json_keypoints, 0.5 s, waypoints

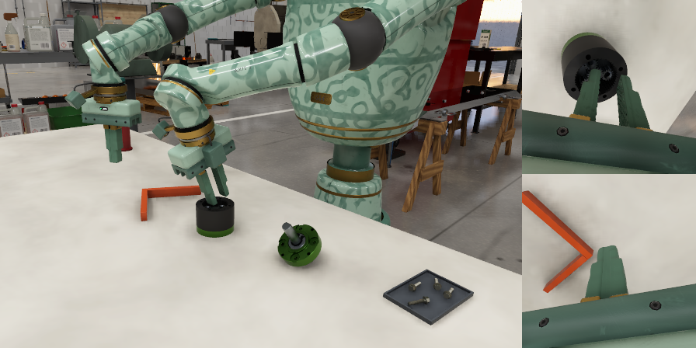R 546 -230 102, 0 0 -100, 52 -86 0, 0. L 463 15 70, -33 1 -95, -94 -3 33, 21. Base. Camera 915 600 367, -66 -68 -33, -73 69 3
{"right": {"points": [546.5, -230.0, 221.9, 541.1, -221.6, 101.9, 551.5, -238.7, 101.9]}, "left": {"points": [502.6, 13.7, 183.6, 444.1, 14.0, 76.8, 482.5, 15.1, 63.6]}, "base": [0.0, 0.0, 0.000]}

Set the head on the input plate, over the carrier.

{"right": {"points": [544.7, -229.1, 221.8, 540.4, -220.6, 101.8, 550.8, -237.7, 101.9]}, "left": {"points": [464.5, 16.4, 191.9, 450.8, 16.5, 72.3, 470.8, 17.0, 71.6]}, "base": [0.2, 0.1, 0.000]}
